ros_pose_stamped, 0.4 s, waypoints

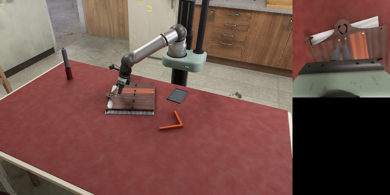R 686 -169 828, 5 -27 -96, -98 -19 1, 11. Base. Camera 1688 443 1616, -75 -32 -58, -40 92 0
pose: {position: {x: 0.6856, y: -0.1694, z: 0.8282}, orientation: {x: 0.764, y: -0.630, z: 0.104, w: 0.089}}
gripper: {position: 0.0111}
base: {forward: 0.0000, left: 0.0000, turn_left: 0.000}

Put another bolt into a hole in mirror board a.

pose: {position: {x: 0.6050, y: -0.0599, z: 0.8520}, orientation: {x: 0.733, y: -0.673, z: -0.074, w: -0.063}}
gripper: {position: 0.0121}
base: {forward: 0.0000, left: -0.0001, turn_left: 0.000}
